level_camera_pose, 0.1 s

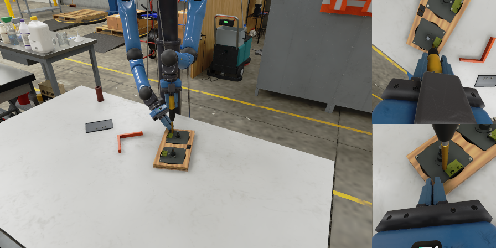R -80 750 1103, 60 66 -46, -61 0 -79, 7. L -66 586 1054, 3 99 -15, -99 0 -17, 31. Base. Camera 791, 0 55 83, 100 -1 0
R480687526560566454439500421007 L483647514503599485401500483031 B500500500

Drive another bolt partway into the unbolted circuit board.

R480689526559567455439500421009 L483648513503599486401500483000
